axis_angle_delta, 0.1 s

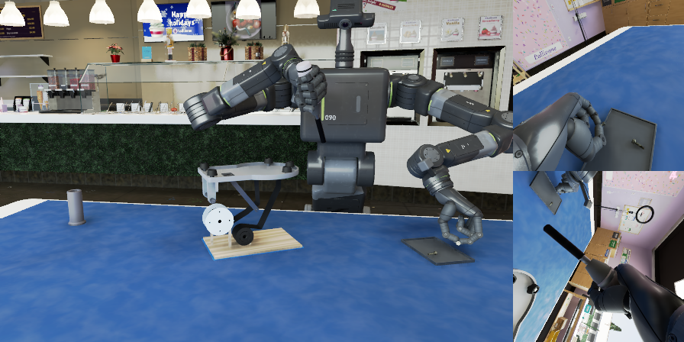R 534 -109 346, 83 -25 -49, 29 96 -1, 0, tips 36 63 103, 19 35 71, 5 34 71, -9 30 66, -21 28 66. L 517 264 19, 32 -14 -94, -37 -93 1, 0, tips 18 -39 106, 19 -52 108, 7 -45 63, -10 -43 56, -22 -42 51. Base. Camera 1491 -43 381, -97 -17 -20, -18 98 -1

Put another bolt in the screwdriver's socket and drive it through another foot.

right position: 0.0 4.7 -3.1; rotation: 0.26 0.65 -0.71 11.9; thumb: -0.1 0.2 -0.1; index: 0.1 1.0 -1.7; middle: 0.0 0.9 -1.4; ring: -0.1 1.4 -1.2; little: 0.0 1.3 -2.0
left position: -0.6 0.8 0.0; rotation: -0.14 -0.29 -0.95 13.2; thumb: 0.2 -1.1 -0.6; index: 0.3 1.1 -0.8; middle: 0.0 0.1 0.1; ring: 0.0 0.0 0.0; little: 0.0 0.0 0.0
base: 0.0 0.0 0.0
